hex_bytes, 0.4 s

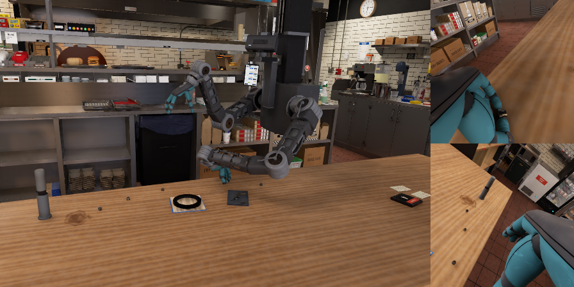R -155 250 1467, 0 100 0, -92 0 -38, 96, tips 15 -12 123, 21 106 124, 4 106 125, -13 107 122. L 89 626 1511, 36 93 -11, -37 3 -93, 8, tips 17 -31 105, 18 -63 106, 6 -44 71, -10 -40 63. Base. Camera 623, 1 27 96, 100 -3 0

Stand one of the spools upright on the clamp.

800800800800800800000800800800800800800800800800800800800800800800800800800F7B8007E78047FD80C8078018007C98007FF7CB800800800
